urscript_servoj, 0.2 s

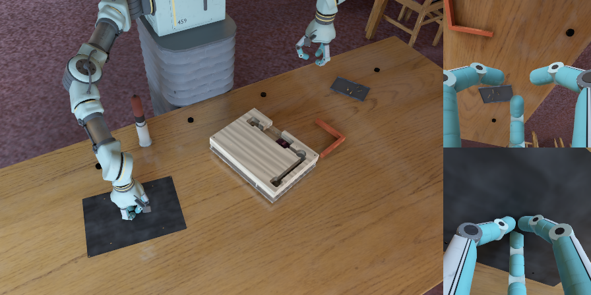R joints 88 41 -120 52 -92 76 -96, 591 -439 17, 0 0 -100, -15 -99 1, 6, tips 0 -11 146, 9 5 146, -10 5 147. L joints 103 57 -88 109 -122 123 -115, 451 301 259, 0 0 -100, -59 -81 0, 34, tips 0 25 133, 22 -13 133, -22 -13 133. Torso joints 332. Base. Camera 1203 -451 1002, -56 30 -77, 45 89 1
servoj([1.5281, 0.7209, -2.1008, 0.9013, -1.5986, 1.3195, -1.6788]) # right
rq_move(245) # right
set_thumb([0.000, -0.011, 0.146]) # right
set_index([0.009, 0.005, 0.146]) # right
set_middle([-0.010, 0.005, 0.147]) # right
servoj([1.7908, 0.9867, -1.5355, 1.9091, -2.1300, 2.1540, -2.0092]) # left
rq_move(193) # left
set_thumb([0.000, 0.025, 0.133]) # left
set_index([0.022, -0.013, 0.133]) # left
set_middle([-0.022, -0.013, 0.133]) # left
set_torso([0.332])
set_base([0.000, 0.000, 0.0000])

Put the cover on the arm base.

servoj([1.5333, 0.7236, -2.1021, 0.9095, -1.6011, 1.3205, -1.6737]) # right
rq_move(255) # right
set_thumb([0.000, -0.006, 0.144]) # right
set_index([0.001, 0.001, 0.142]) # right
set_middle([0.000, 0.002, 0.141]) # right
servoj([1.7842, 0.9854, -1.5295, 1.9057, -2.1354, 2.1582, -1.9608]) # left
rq_move(159) # left
set_thumb([0.000, 0.033, 0.135]) # left
set_index([0.029, -0.017, 0.136]) # left
set_middle([-0.029, -0.017, 0.136]) # left
set_base([0.000, 0.000, 0.0001])
